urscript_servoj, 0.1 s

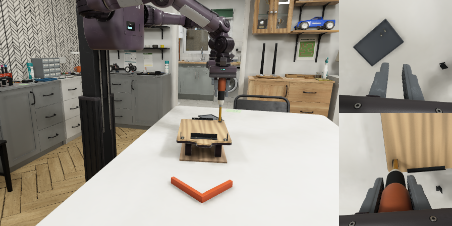R joints 98 -6 -126 58 -61 25 51, 565 14 213, 0 -1 -100, -96 -29 0, 34. L joints 92 58 -105 101 -77 -1 -47, 466 292 228, 0 0 -100, -1 -100 0, 20. Torso joints 838. Base. Camera 778 -1045 395, -39 89 -25, 92 40 1
servoj([1.7071, -0.1008, -2.1962, 1.0187, -1.0718, 0.4331, 0.8915]) # right
rq_move(175) # right
servoj([1.6099, 1.0036, -1.8358, 1.7632, -1.3376, -0.0258, -0.8220]) # left
rq_move(209) # left
set_torso([0.838])
set_base([0.000, 0.000, 0.0000])

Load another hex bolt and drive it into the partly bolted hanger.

servoj([1.6946, -0.1077, -2.2023, 1.0066, -1.0663, 0.4305, 0.8894]) # right
rq_move(254) # right
servoj([1.6096, 1.0018, -1.8359, 1.7600, -1.3376, -0.0246, -0.8235]) # left
set_base([0.000, 0.000, -0.0002])
